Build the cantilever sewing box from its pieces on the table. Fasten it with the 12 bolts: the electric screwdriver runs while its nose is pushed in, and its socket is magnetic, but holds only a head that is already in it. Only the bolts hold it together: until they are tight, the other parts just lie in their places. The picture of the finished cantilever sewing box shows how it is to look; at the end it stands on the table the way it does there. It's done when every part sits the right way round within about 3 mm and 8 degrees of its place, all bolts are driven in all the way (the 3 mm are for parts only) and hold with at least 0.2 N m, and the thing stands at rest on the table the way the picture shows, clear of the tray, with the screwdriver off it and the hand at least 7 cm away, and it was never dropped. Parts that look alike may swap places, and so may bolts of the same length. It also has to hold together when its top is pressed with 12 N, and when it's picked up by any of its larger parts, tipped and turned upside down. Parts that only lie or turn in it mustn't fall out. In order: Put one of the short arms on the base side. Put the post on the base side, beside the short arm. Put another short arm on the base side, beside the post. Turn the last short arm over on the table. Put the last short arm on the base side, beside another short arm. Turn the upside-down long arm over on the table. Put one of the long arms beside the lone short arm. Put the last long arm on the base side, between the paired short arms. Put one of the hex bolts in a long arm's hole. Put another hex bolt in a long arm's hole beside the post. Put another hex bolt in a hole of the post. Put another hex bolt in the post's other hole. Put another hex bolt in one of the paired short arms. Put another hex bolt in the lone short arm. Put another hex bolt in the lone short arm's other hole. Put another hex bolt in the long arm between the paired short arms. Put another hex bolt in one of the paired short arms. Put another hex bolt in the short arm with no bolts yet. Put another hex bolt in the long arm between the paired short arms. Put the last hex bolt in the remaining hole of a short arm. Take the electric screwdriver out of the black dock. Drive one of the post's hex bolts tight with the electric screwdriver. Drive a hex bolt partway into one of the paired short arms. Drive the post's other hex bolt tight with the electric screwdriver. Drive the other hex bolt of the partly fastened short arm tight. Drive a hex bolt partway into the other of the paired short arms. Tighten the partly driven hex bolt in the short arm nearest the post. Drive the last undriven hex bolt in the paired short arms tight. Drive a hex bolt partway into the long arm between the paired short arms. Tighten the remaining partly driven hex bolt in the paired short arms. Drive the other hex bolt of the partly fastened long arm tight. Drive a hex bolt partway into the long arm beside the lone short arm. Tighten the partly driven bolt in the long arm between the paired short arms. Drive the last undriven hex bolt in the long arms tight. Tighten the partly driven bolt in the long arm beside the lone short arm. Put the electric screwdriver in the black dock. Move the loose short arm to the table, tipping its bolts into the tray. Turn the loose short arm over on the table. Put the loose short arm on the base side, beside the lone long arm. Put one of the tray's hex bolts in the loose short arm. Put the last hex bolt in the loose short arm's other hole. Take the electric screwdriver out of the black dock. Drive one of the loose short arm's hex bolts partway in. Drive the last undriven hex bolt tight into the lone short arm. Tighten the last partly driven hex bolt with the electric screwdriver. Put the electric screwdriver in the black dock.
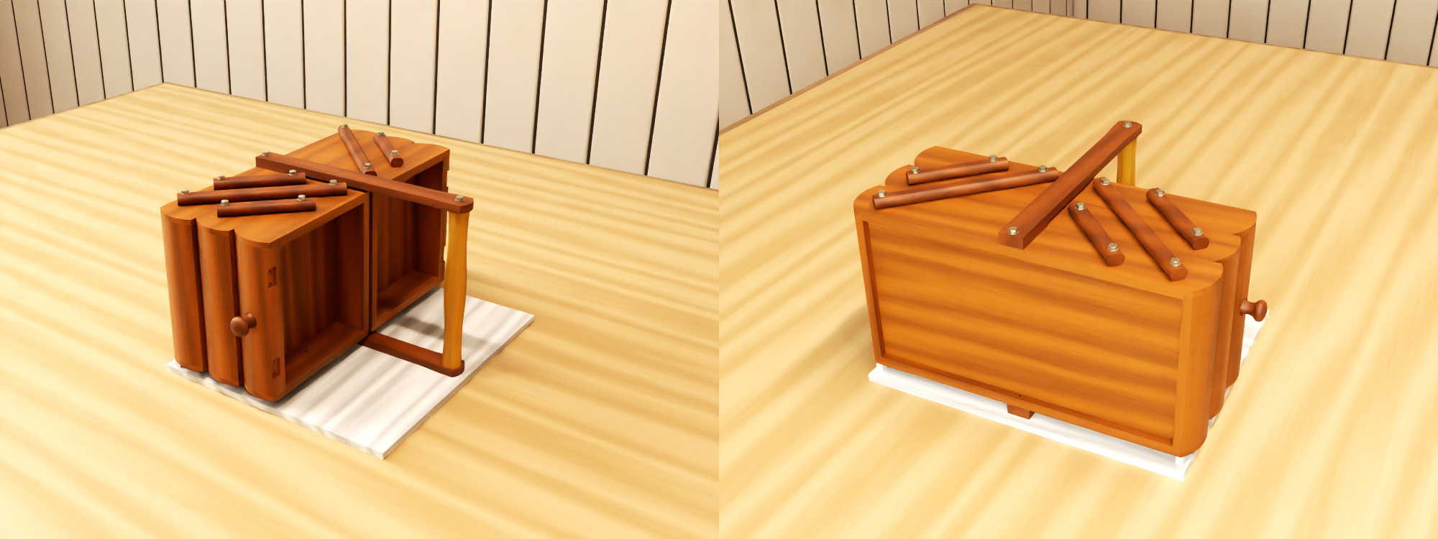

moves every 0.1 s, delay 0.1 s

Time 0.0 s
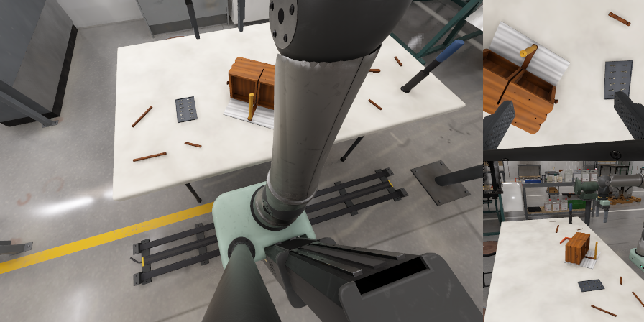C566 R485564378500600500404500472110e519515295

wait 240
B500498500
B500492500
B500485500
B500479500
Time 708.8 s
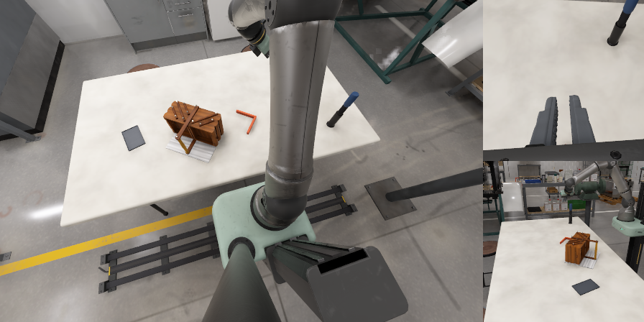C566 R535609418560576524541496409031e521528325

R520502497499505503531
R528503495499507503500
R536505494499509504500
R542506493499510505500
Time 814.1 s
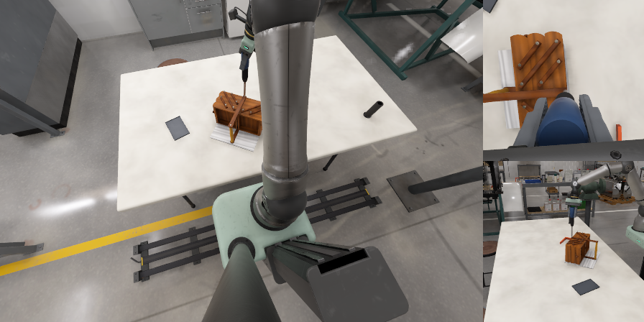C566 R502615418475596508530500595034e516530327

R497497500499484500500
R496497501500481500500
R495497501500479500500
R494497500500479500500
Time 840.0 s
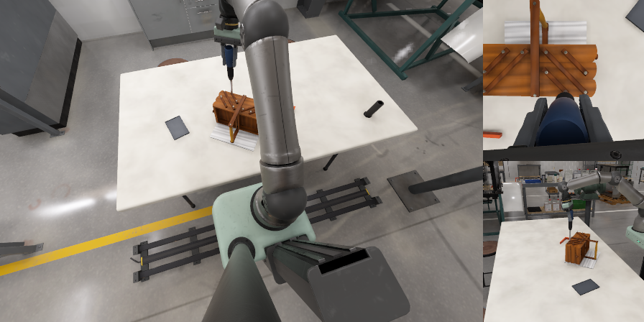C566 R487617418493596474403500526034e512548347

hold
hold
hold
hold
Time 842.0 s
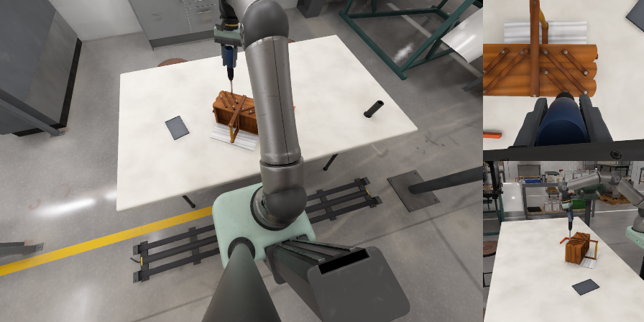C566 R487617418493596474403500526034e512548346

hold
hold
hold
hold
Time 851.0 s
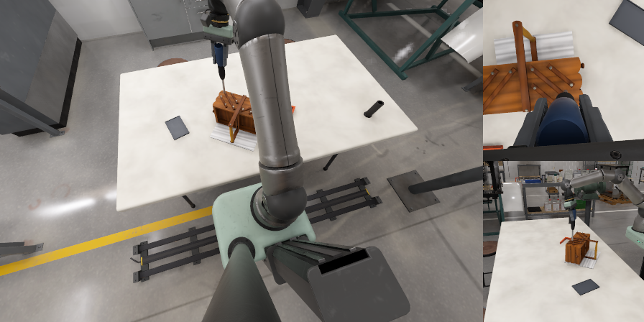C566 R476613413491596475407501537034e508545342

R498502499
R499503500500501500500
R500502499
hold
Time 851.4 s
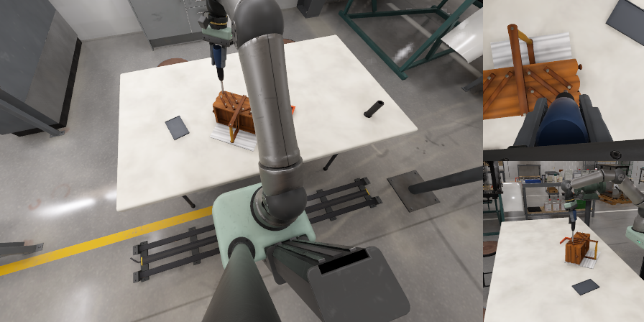C566 R476614413490596475408501539034e508545342

hold
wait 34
R499499500
R497499500
R496500499
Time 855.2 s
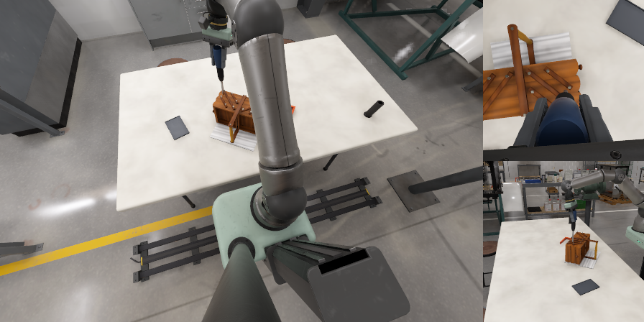C566 R475614413490596475408501539034e508545342

R496500498
R496499498
R496499499
R497499499
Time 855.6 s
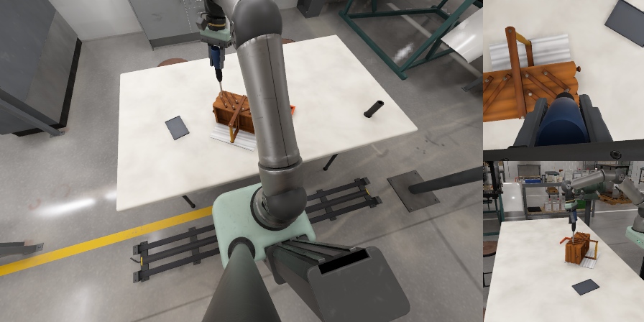C566 R473614412490596475408501538034e507545342

R498499499
R498499500
R499499500
hold
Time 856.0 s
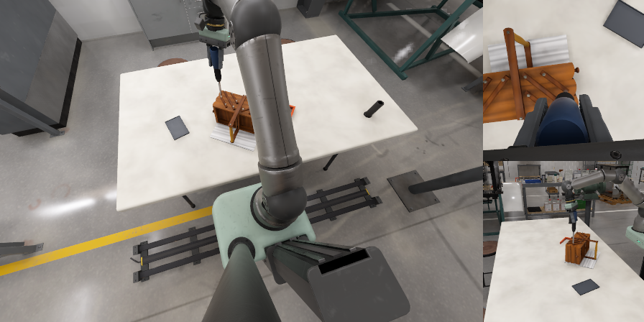C566 R472614412490596475408501538034e507545342

hold
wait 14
R500500500
R500502500
R500503500e497504499
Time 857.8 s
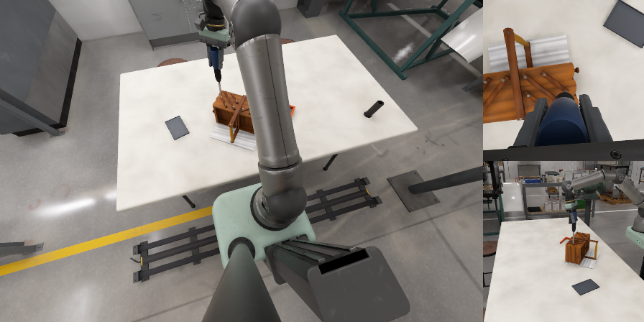C566 R473615412490596475408501538034e507545342

R500502500
hold
hold
hold
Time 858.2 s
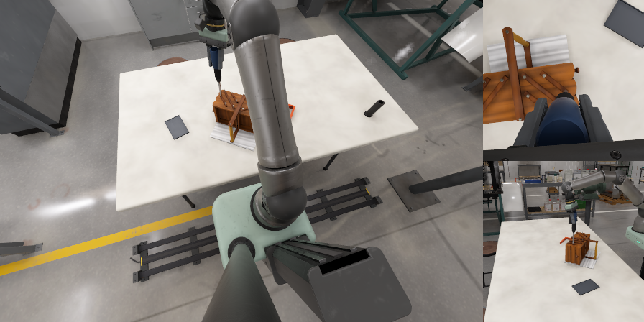C566 R473615412490596475408501538034e506545341

hold
hold
hold
hold
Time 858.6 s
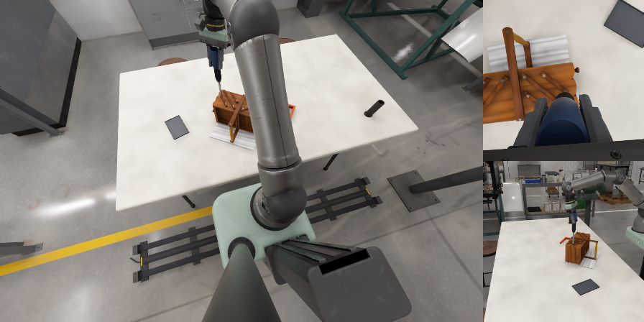C566 R473615412490596475408501538034e506545341

hold
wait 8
R499500499
R498500499
R498500499
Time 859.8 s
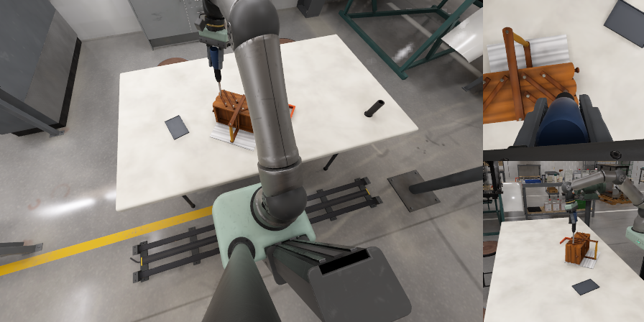C566 R472615412490596475408501539034e506545341

hold
R501500500
R504500501
R505499502
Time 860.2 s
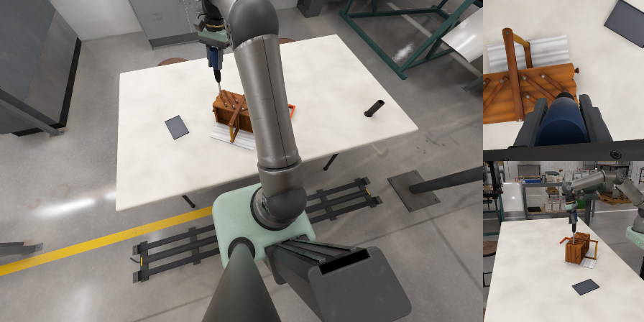C566 R472615412491596475408501538034e506545341

hold
R500500499
R497499497
R497499497
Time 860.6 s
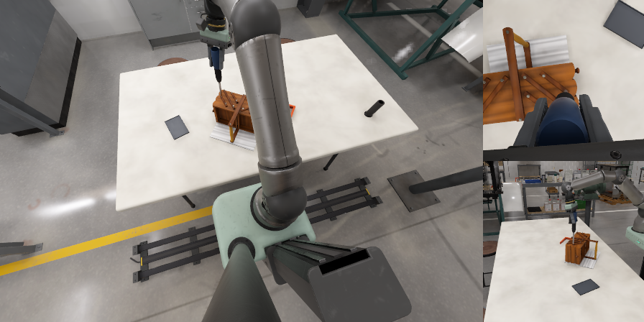C566 R473615412490596475408500539034e506544341

hold
R501499500
R503499502
hold
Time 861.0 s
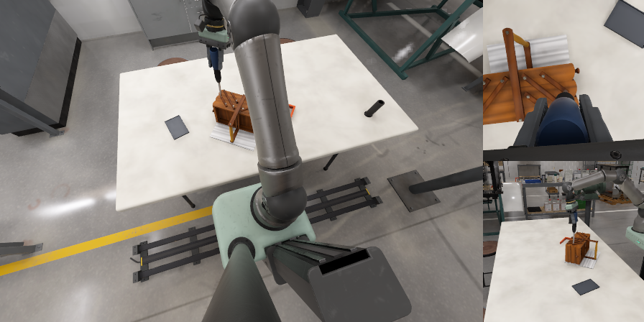C566 R473615412490596476408500538034e506544341

R500499500
hold
hold
R500499500
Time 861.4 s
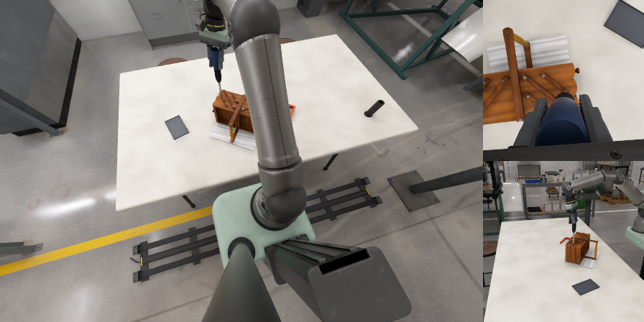C566 R473615412490596475408500538034e506544341

hold
hold
hold
hold
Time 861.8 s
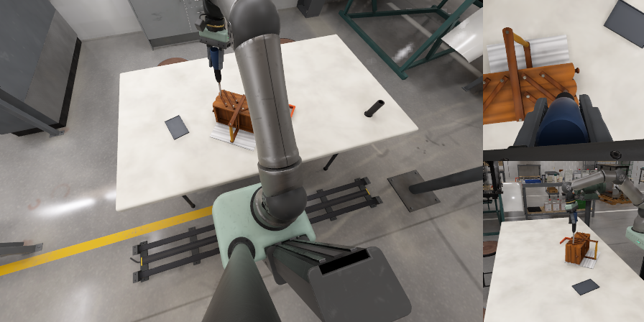C566 R473615412490596475408500538034e506544341

hold
hold
hold
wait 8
R500501500
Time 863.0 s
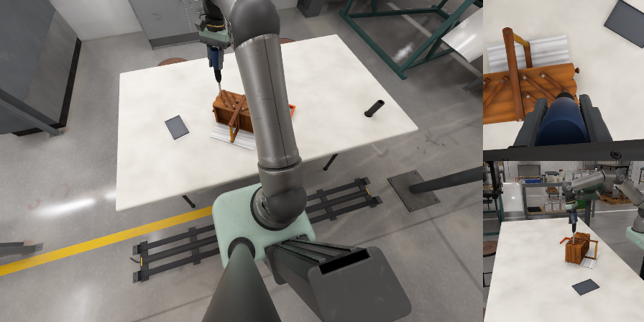C566 R473615412490596475408500538034e506544341

R500504500
R500506500
R500506500
hold
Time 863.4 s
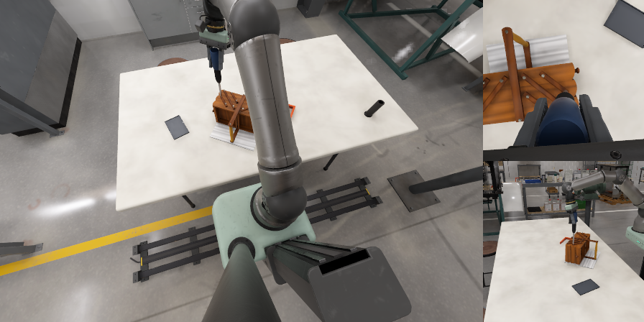C566 R473616412490596475408500538034e506545341

hold
R500505500
hold
hold
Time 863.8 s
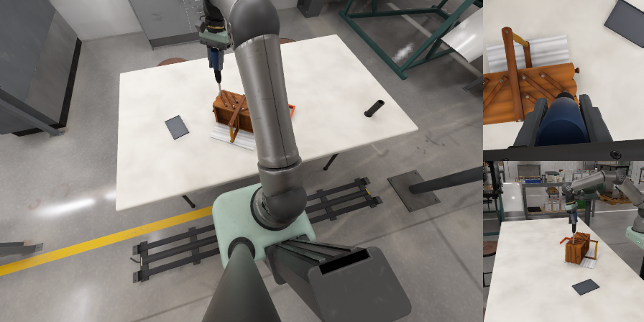C566 R473616412490596475408500538034e506545342

hold
hold
R500505500
hold
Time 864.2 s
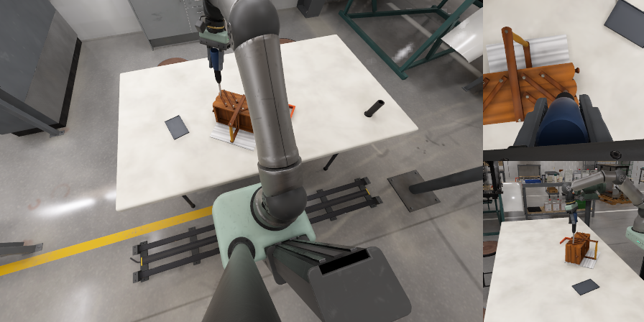C566 R473616412490596475408500538034e506545342

hold
R500505500
hold
hold
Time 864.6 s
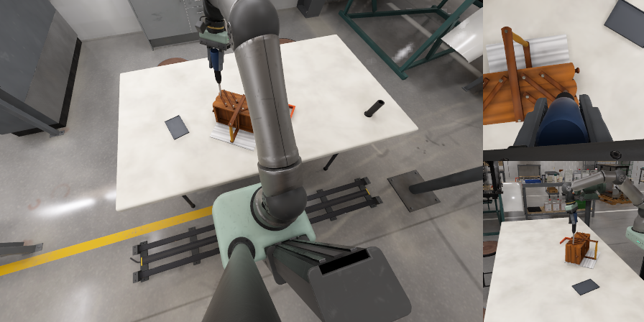C566 R472616412490596475408500538034e506545342

hold
hold
hold
hold
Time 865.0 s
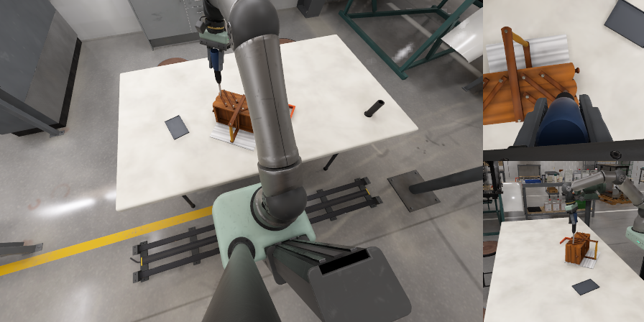C566 R473616412490596475408500538034e506545342

hold
hold
hold
hold
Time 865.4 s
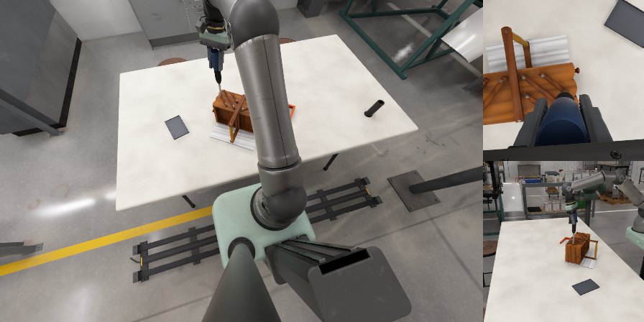C566 R473616412490596475408500538034e506545342

hold
hold
hold
hold
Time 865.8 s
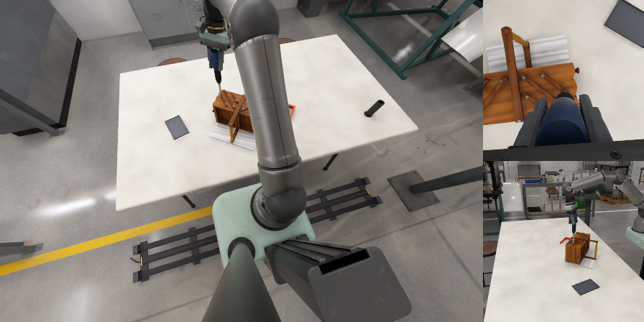C566 R473616412490596475408500538034e506545342

hold
hold
hold
R500500500
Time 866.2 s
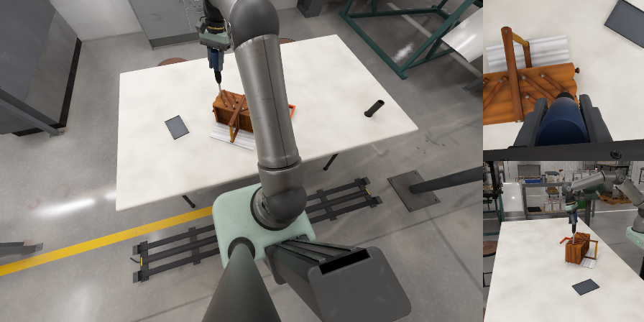C566 R473616412490596475408500538034e506545342

R500494500e500491499
R500491500
R500491499e500490499
hold
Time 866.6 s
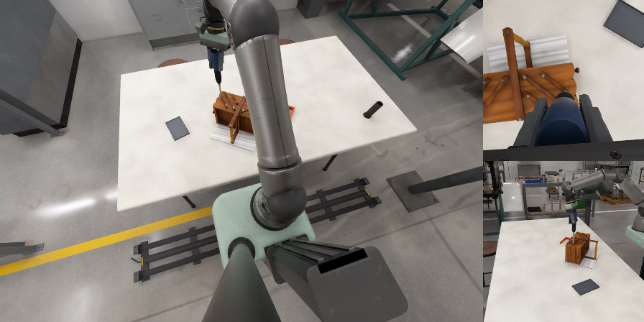C566 R473617412490596475408501539034e506545341

R500499500
hold
hold
hold
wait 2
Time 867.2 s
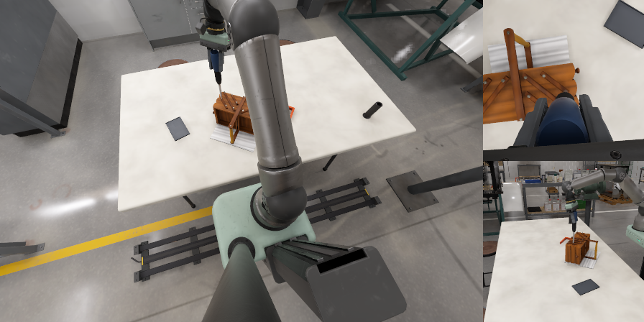C566 R473617412490596475408501538034e506545341

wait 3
R504495499
R509491498
R516491495
R523495493
R524497494
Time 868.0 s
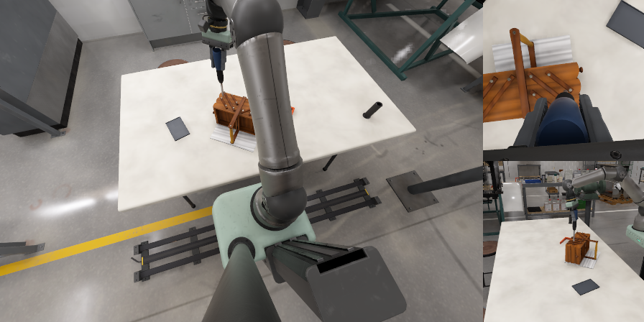C566 R478615410490596475408500538034e509541339

R520498495
R517500496
R515500497
R512500498
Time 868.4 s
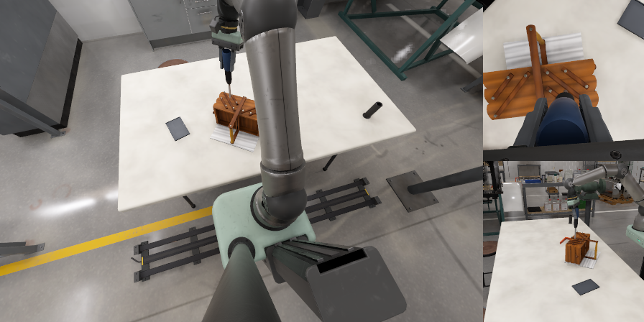C566 R486615408490596475408500538034e513538337

R509501498
R508503498
R507503499
R504502499
